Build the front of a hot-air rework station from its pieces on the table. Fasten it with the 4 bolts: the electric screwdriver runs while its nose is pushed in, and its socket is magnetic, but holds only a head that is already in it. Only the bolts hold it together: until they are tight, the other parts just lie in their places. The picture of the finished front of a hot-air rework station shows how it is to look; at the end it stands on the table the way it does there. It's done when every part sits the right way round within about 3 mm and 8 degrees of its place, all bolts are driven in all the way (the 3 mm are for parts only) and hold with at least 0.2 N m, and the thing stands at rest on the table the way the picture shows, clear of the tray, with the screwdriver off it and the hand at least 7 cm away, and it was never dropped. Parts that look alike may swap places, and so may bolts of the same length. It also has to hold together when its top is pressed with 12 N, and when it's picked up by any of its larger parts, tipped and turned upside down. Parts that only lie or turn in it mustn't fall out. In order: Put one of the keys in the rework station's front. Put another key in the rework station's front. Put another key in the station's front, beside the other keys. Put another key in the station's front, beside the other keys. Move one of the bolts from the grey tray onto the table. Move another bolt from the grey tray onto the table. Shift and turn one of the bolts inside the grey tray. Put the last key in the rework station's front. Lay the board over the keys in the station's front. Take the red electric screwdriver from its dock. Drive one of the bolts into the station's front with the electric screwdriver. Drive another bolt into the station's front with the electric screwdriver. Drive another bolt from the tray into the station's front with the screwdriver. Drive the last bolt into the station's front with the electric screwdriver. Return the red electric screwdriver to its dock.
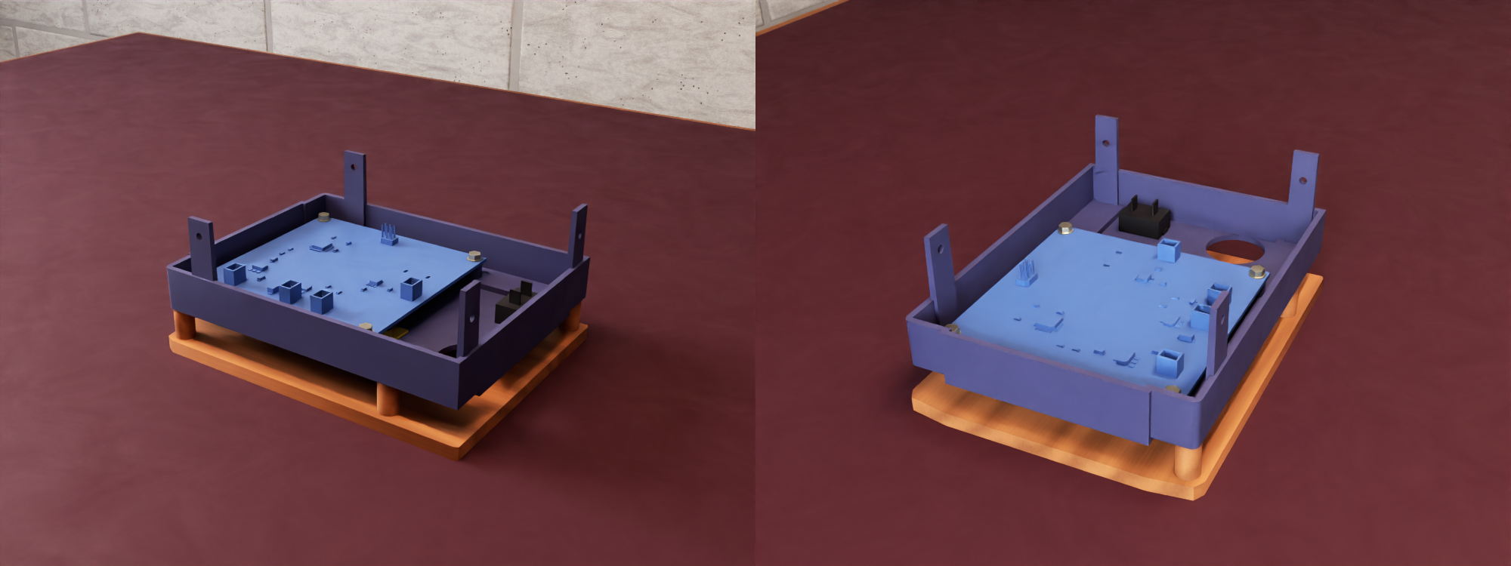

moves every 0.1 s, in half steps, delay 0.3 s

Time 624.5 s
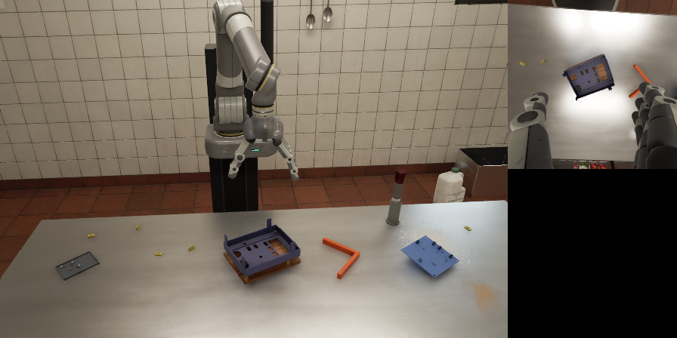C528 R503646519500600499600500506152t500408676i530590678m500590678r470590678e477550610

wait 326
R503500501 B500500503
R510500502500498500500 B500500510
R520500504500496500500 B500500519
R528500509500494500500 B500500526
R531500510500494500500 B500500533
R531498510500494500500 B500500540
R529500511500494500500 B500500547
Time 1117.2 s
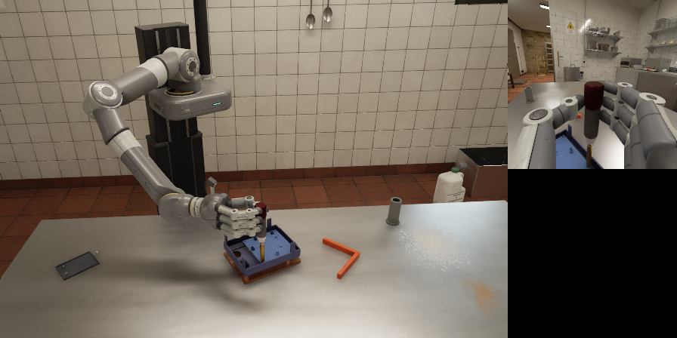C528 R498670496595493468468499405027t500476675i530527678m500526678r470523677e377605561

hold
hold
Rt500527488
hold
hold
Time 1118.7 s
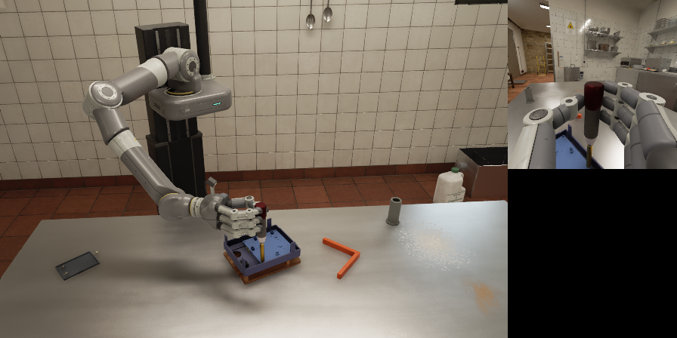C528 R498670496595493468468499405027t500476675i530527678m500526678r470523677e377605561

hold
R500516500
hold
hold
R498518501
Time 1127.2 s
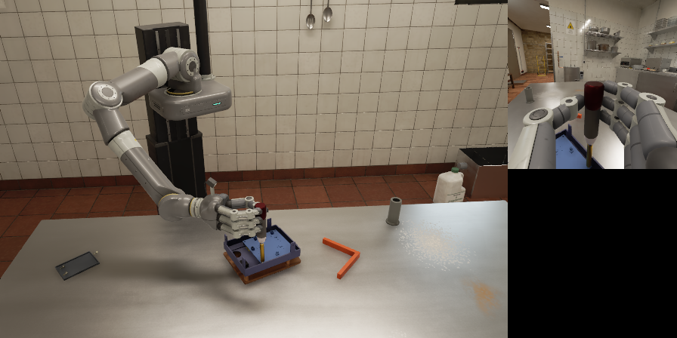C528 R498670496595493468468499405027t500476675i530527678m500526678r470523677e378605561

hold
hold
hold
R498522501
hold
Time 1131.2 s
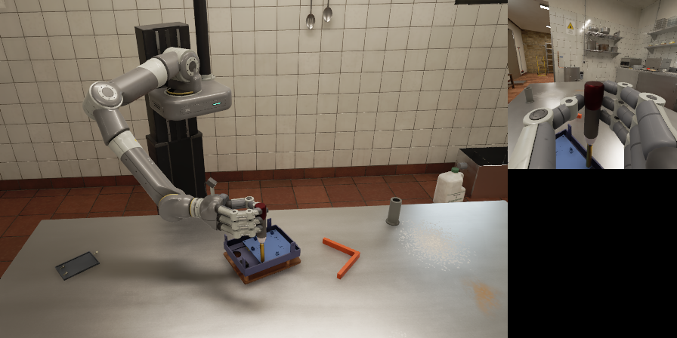C528 R498670496595493468468499405027t500476675i530527678m500526678r470523677e378605561

hold
hold
hold
hold
hold
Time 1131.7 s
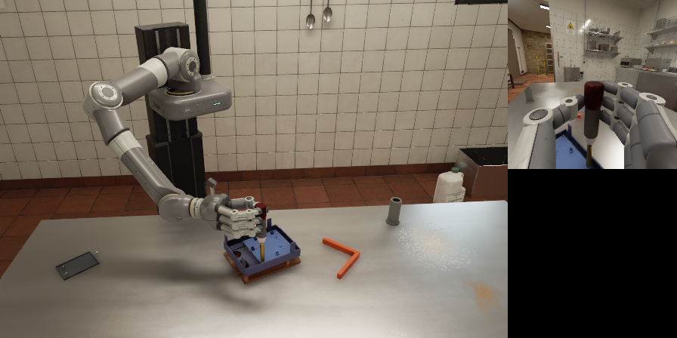C528 R498670496595493468468499405027t500476675i530527678m500526678r470523677e378605561

hold
hold
hold
hold
hold
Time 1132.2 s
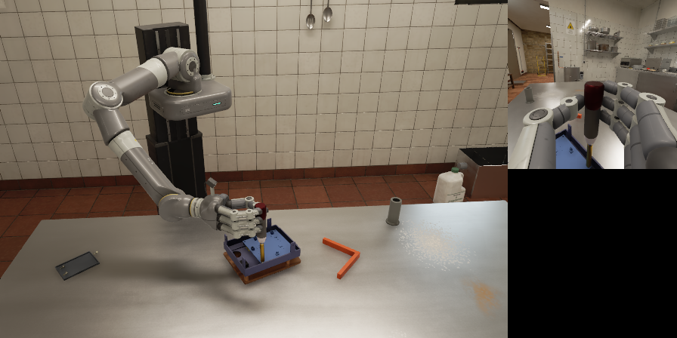C528 R498670496595493468468499405027t500476675i530527678m500526678r470523677e378605561

hold
hold
hold
hold
hold
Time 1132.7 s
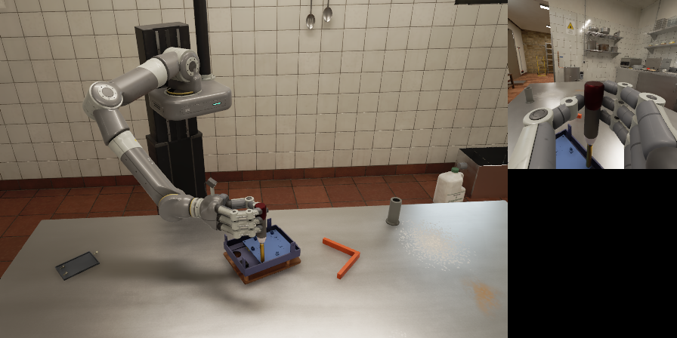C528 R498670496595493468468499405027t500476675i530527678m500526678r470523677e378605561

hold
hold
hold
hold
hold
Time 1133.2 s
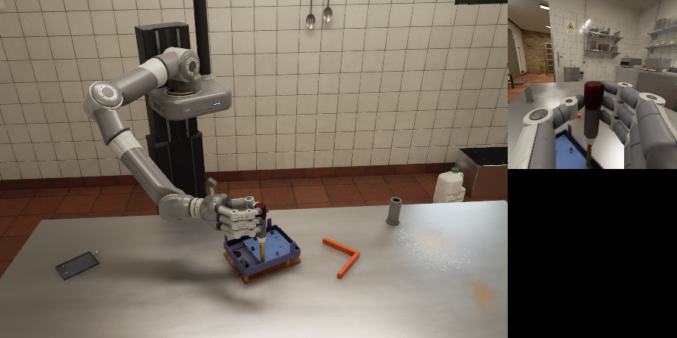C528 R498670496595493468468499405027t500476675i530527678m500526678r470523677e378605561

hold
hold
hold
hold
hold
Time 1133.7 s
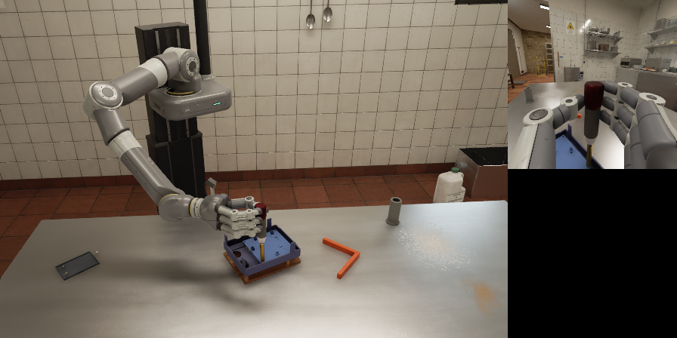C528 R498670496595493468468499405027t500476675i530527678m500526678r470523677e378605561

hold
hold
hold
hold
hold
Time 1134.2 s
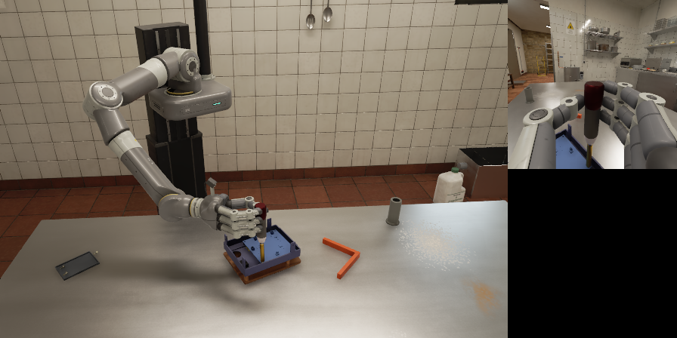C528 R498670496595493468468499405027t500476675i530527678m500526678r470523677e378605561

hold
hold
hold
hold
hold
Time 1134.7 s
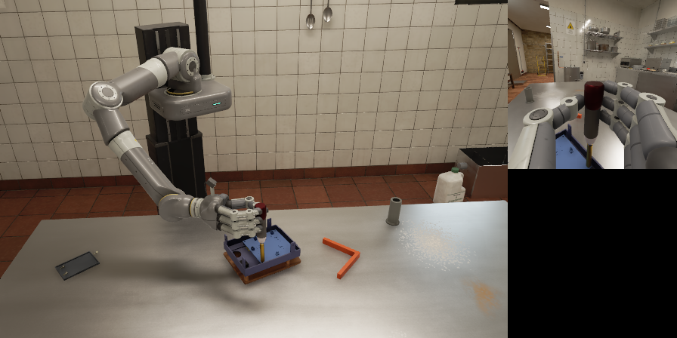C528 R498670496595493468468499405027t500476675i530527678m500526678r470523677e378605561

hold
hold
hold
hold
hold
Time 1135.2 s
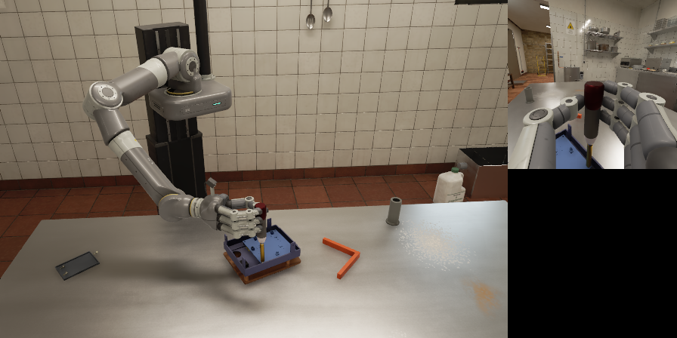C528 R498670496595493468468499405027t500476675i530527678m500526678r470523677e378605561

hold
hold
hold
hold
hold
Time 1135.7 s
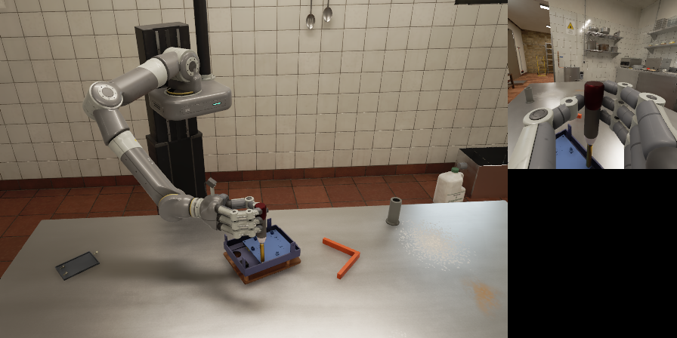C528 R498670496595493468468499405027t500476675i530527678m500526678r470523677e378605561

hold
hold
hold
hold
hold
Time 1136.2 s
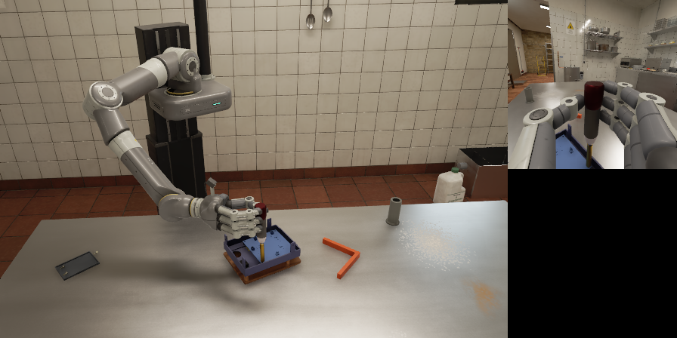C528 R498670496595493468468499405027t500476675i530527678m500526678r470523677e378605561

hold
hold
hold
hold
hold
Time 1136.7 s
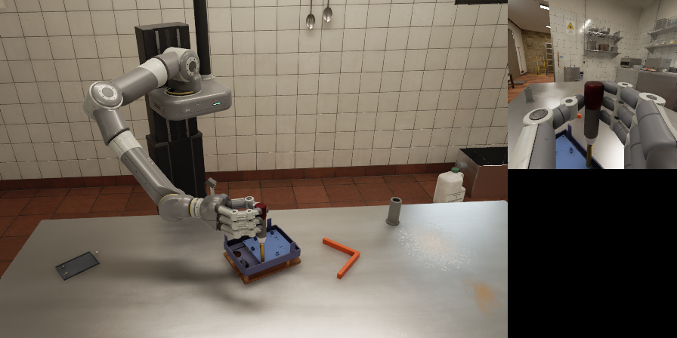C528 R498670496595493468468499405027t500476675i530527678m500526678r470523677e378605561

hold
hold
hold
hold
hold
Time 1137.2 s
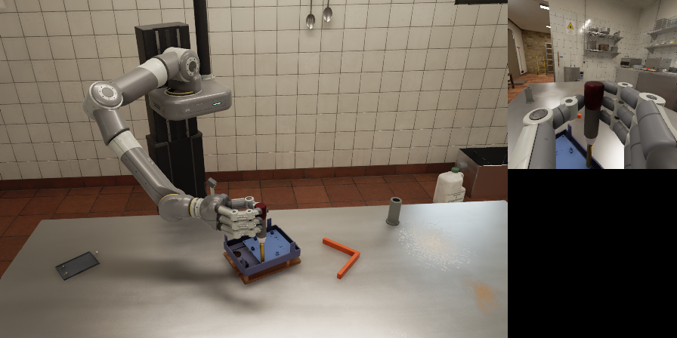C528 R498670496595493468468499405027t500476675i530527678m500526678r470523677e378605561

hold
hold
hold
hold
hold
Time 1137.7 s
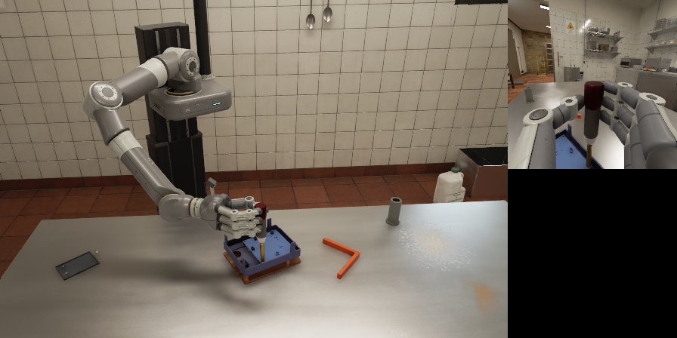C528 R498670496595493468468499405027t500476675i530527678m500526678r470523677e378605561

hold
hold
hold
hold
hold
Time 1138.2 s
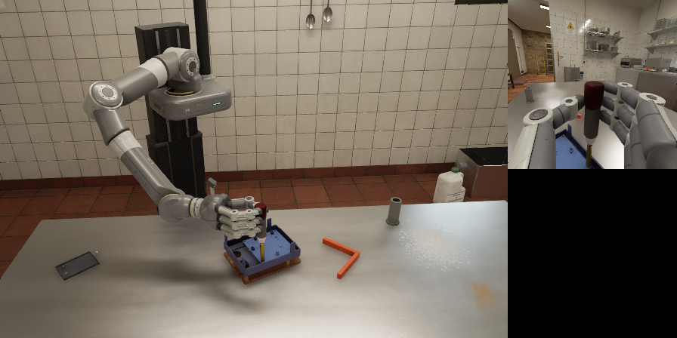C528 R498670496595493468468499405027t500476675i530527678m500526678r470523677e378605561

hold
hold
hold
hold
hold
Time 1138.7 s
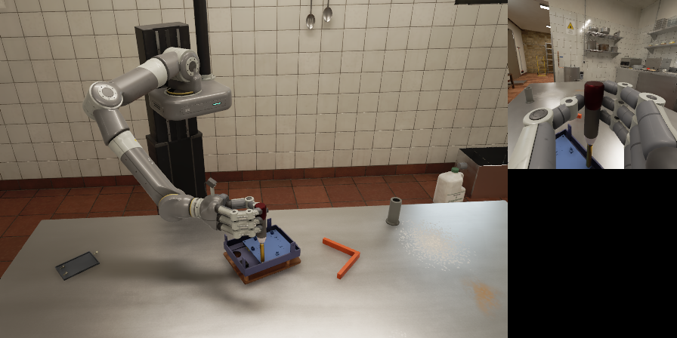C528 R498670496595493468468499405027t500476675i530527678m500526678r470523677e378605561

hold
hold
hold
hold
hold
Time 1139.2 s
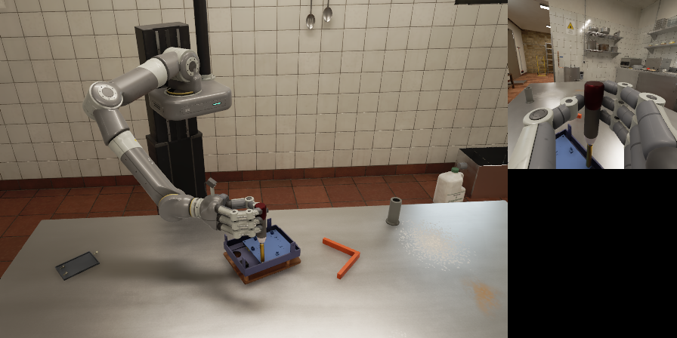C528 R498670496595493468468499405027t500476675i530527678m500526678r470523677e378605561

hold
hold
hold
hold
hold
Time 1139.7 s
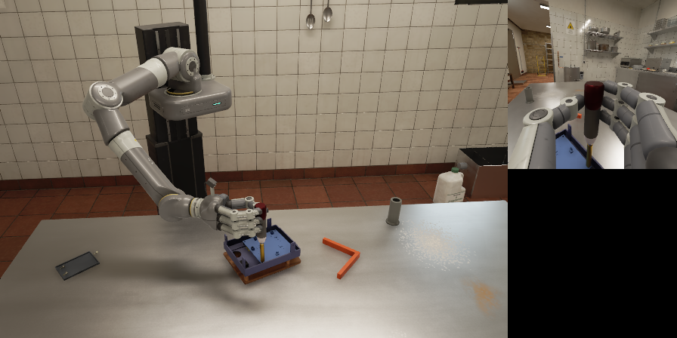C528 R498670496595493468468499405027t500476675i530527678m500526678r470523677e378605561

hold
hold
hold
hold
hold
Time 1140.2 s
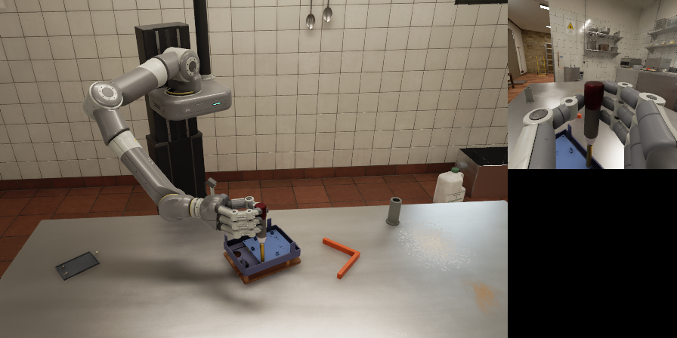C528 R498670496595493468468499405027t500476675i530527678m500526678r470523677e378605561

hold
hold
hold
hold
hold
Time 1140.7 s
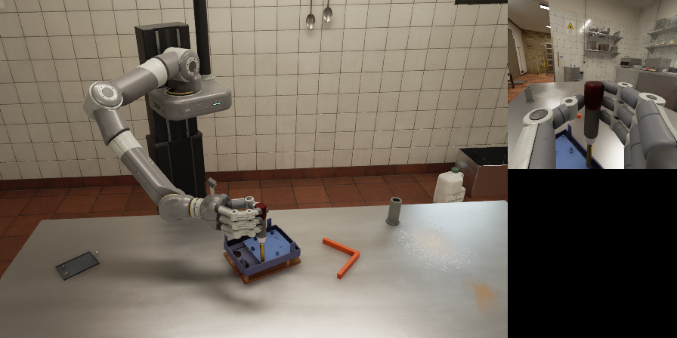C528 R498670496595493468468499405027t500476675i530527678m500526678r470523677e378605561

hold
hold
hold
hold
hold
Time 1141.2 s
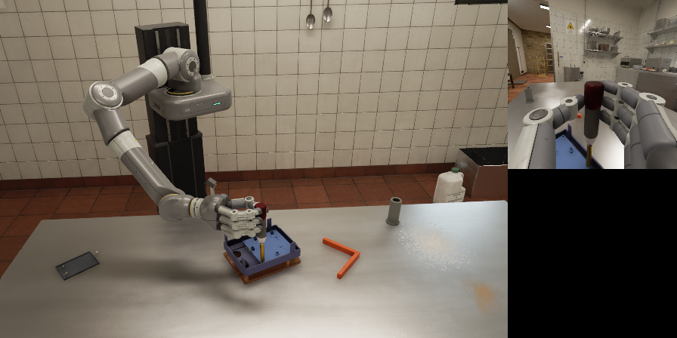C528 R498670496595493468468499405027t500476675i530527678m500526678r470523677e378605561

hold
hold
hold
hold
hold
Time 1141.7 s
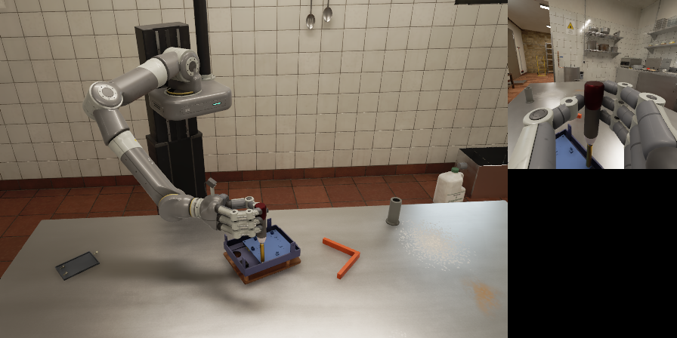C528 R498670496595493468468499405027t500476675i530527678m500526678r470523677e378605561

hold
R500508500
R500504500
R498502501
R498500501
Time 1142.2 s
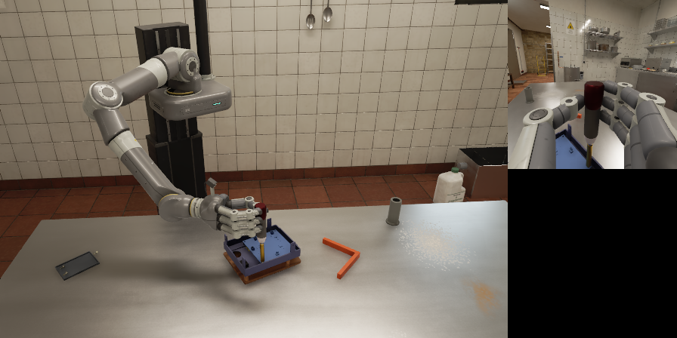C528 R498670496595493468468499405027t500476675i530527678m500526678r470523677e378605561

R500498500
R500498500
hold
hold
hold
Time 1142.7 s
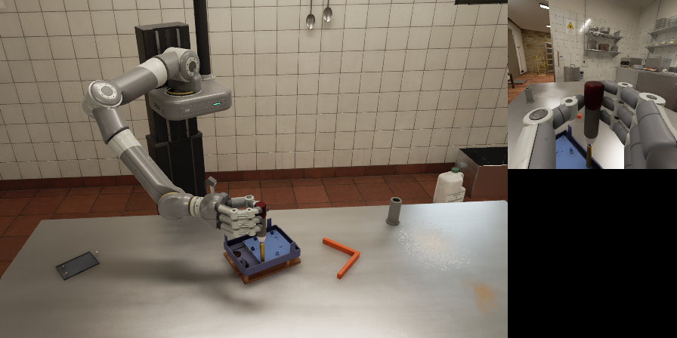C528 R498669496595494468468499405027t500476675i530527678m500526678r470523677e377604561

hold
hold
hold
hold
hold
hold
hold
hold
hold
hold
hold
hold
hold
hold
hold
hold
hold
hold
hold
Ri500485495
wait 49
R500498500
hold
R499496503
hold
R498496501
Rr500485495
hold
hold
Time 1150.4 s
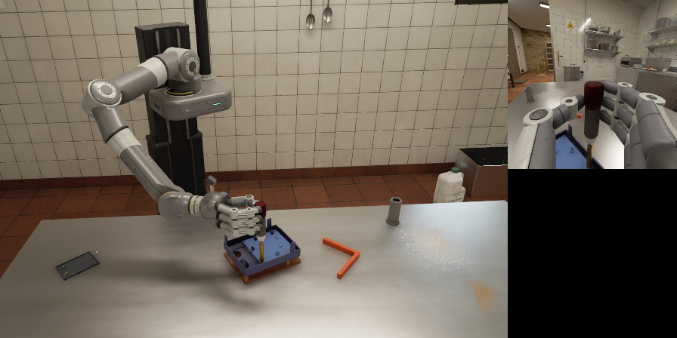C528 R498669496595494468468499405027t500476675i530527678m500526678r470524677e377604561

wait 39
Ri500485496
hold
hold
hold
hold
hold
hold
hold
hold
hold
hold
hold
hold
hold
hold
hold
hold
hold
hold
hold
hold
hold
hold
hold
hold
hold
hold
hold
hold
hold
R500500500
R500502500
R500504500i500485495
hold
R498504501
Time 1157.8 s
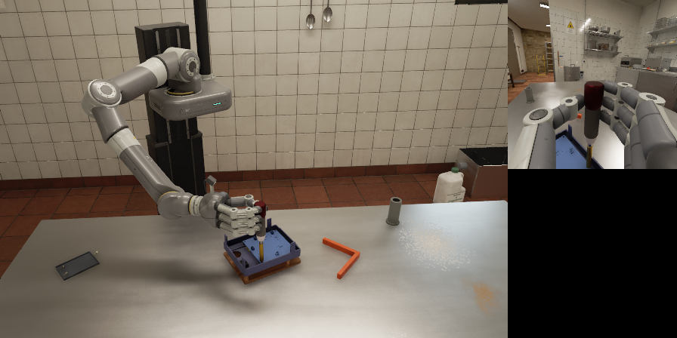C528 R498669496595494468468499405027t500476675i530527678m500526678r470524677e377604561

R498508501
hold
hold
hold
R501506502
hold
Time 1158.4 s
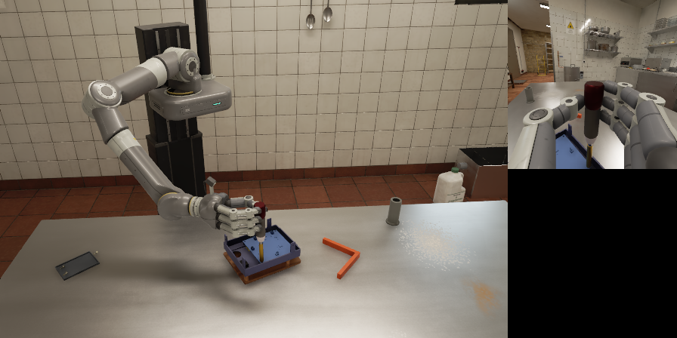C528 R497670496595494468468499405027t500476675i530527678m500526678r470523677e377604561

hold
hold
hold
R498508501
hold
R500506500
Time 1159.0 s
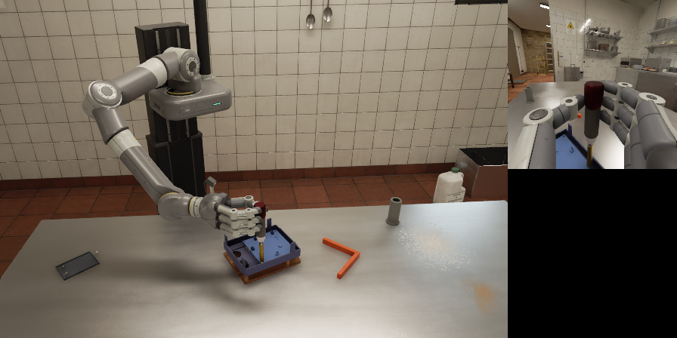C528 R498670496595494468468499405027t500476675i530527678m500526678r470524677e377605561

hold
hold
R500508500
hold
hold
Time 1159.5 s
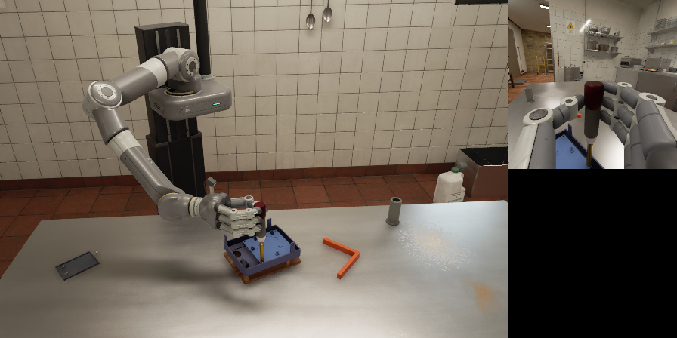C528 R498670496595493468468499405027t500476675i530527678m500526678r470524677e377605561

hold
hold
hold
R500508500
hold
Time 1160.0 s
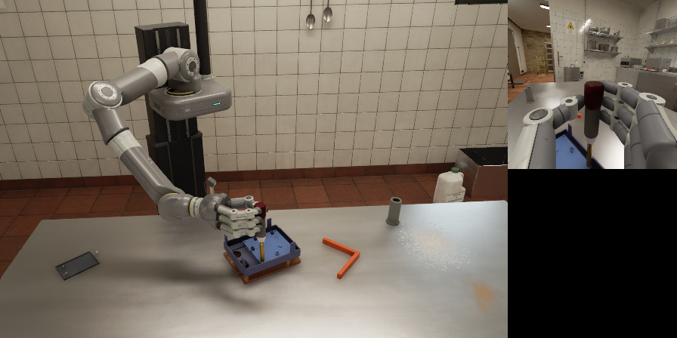C528 R498670496595493468468499405027t500476675i530527678m500526678r470524677e377605561

hold
R498510501
hold
hold
hold
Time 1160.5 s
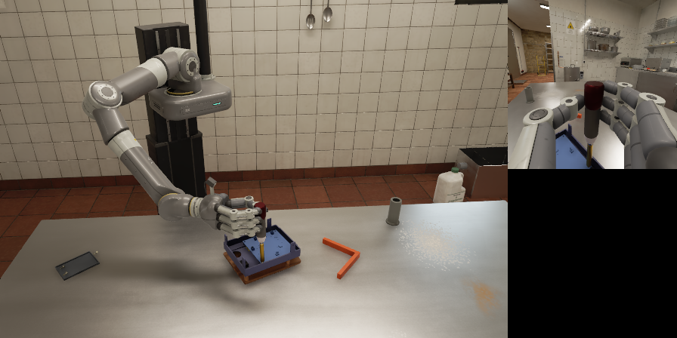C528 R498670496595493468468499405027t500476675i530527678m500526678r470524677e377605561

hold
hold
R500510500
hold
hold
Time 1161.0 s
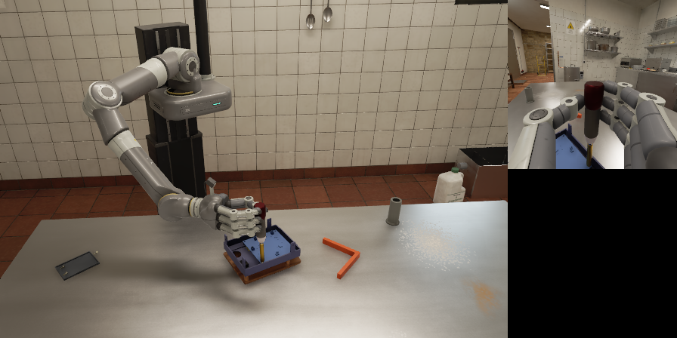C528 R498670496595493468468499405027t500476675i530527678m500526678r470524677e377605561

R499510503
hold
hold
R499510498
hold
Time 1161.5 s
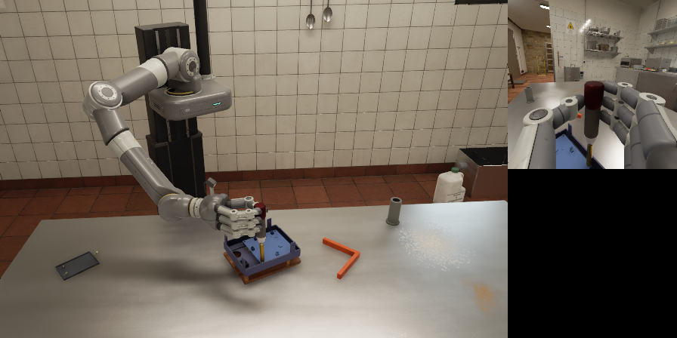C528 R498670496595493468468499405027t500476675i530527678m500526678r470524677e377605561

hold
hold
R498512501
hold
hold
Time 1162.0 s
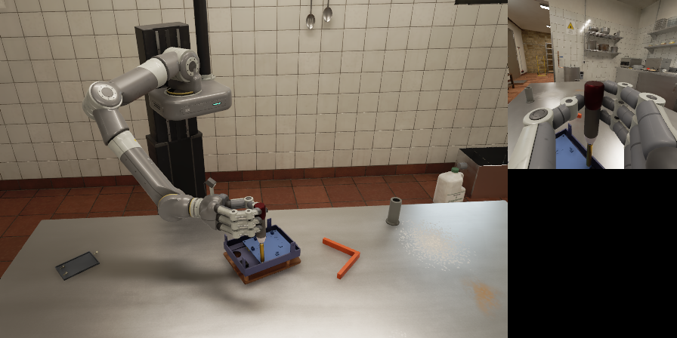C528 R498670496595493468468499405027t500476675i530527678m500526678r470524677e377605561

R500512500
hold
hold
hold
R500508500
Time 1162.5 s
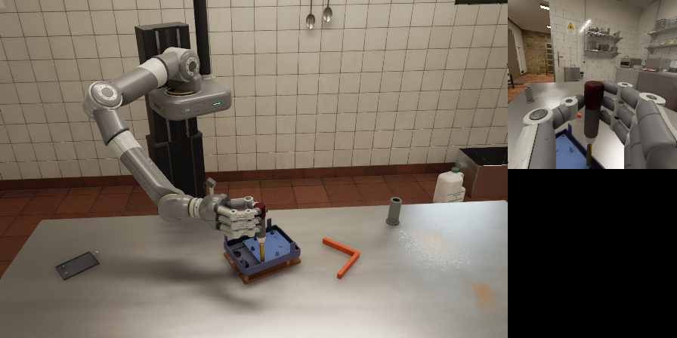C528 R497670496595493468468499405027t500476675i530527678m500526678r470524677e377606561

R501506502
R500504500
R500504500
hold
hold
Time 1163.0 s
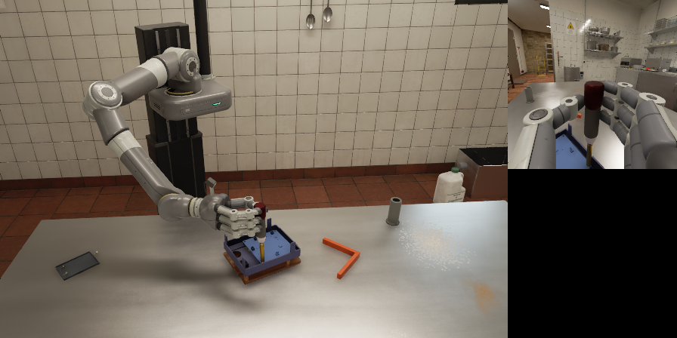C528 R498670496595493468468499405027t500476675i530527678m500526678r470524677e377605561

hold
hold
hold
hold
hold
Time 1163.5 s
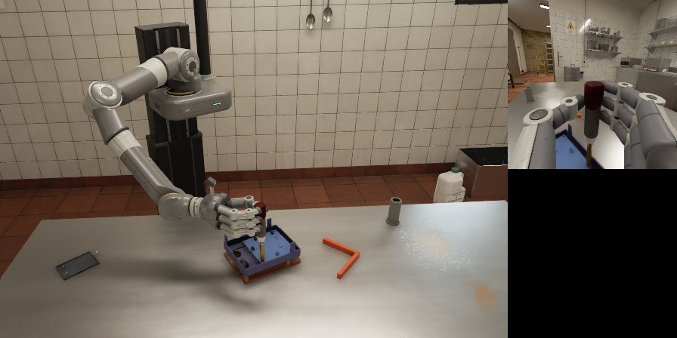C528 R498670496595493468468499405027t500476675i530527678m500526678r470524677e377605561

hold
hold
hold
hold
hold
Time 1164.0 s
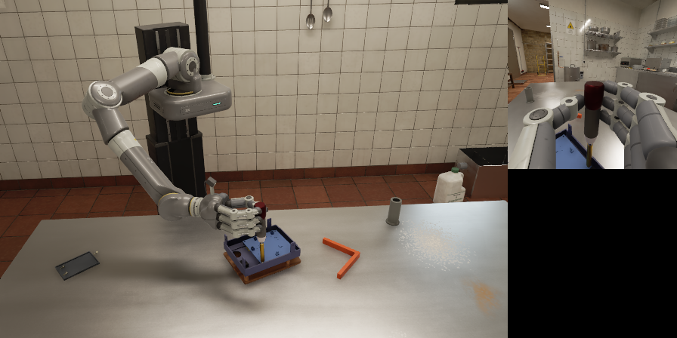C528 R498670496595493468468499405027t500476675i530527678m500526678r470524677e377605561

hold
hold
hold
hold
hold
